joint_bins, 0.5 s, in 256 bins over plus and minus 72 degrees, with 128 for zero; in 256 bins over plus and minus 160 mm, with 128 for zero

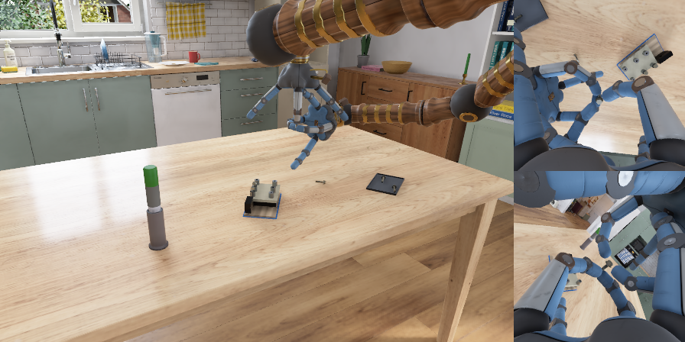R joints 47 47 -70 57 135 -84 -10, 743 -164 202, -1 100 1, 100 1 0, 0, tips 0 -7 162, 122 0 174, 0 7 161, -127 0 172. L joints -2 75 -78 63 72 -94 13, 743 -168 224, -1 0 -100, -65 76 0, 21, tips 0 20 162, 146 0 157, 0 -20 163, -146 0 158. Torso joints 384. Base. Camera 19 726 524, 66 -65 -38, -70 -71 0

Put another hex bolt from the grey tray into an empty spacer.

128 128 128 128 128 128 128 0 128 128 128 128 128 128 128 128 128 128 128 128 128 128 128 128 127 128 128 28 128 128 128 128 128 128 128 128 128 128 128 128 128 128 128 128
